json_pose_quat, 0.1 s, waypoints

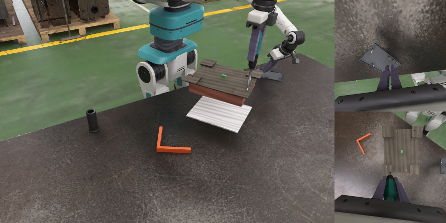R 604 -218 342, -3 0 -100, -10 99 0, 27. L 457 260 45, -48 13 -87, -27 -96 0, 7. Base. Camera 1045 -1125 802, -56 58 -59, 72 69 0
{"right": {"position": [0.604, -0.218, 0.342], "rotation": [0.015, 0.052, -0.999, -0.002], "gripper": 0.027}, "left": {"position": [0.457, 0.260, 0.045], "rotation": [0.034, -0.957, 0.133, 0.257], "gripper": 0.007}, "base": [0.000, 0.000, 0.000]}

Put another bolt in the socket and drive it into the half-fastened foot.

{"right": {"position": [0.603, -0.219, 0.339], "rotation": [0.015, 0.051, -0.999, -0.002], "gripper": 0.000}, "left": {"position": [0.456, 0.260, 0.046], "rotation": [0.033, -0.957, 0.134, 0.256], "gripper": 0.009}}
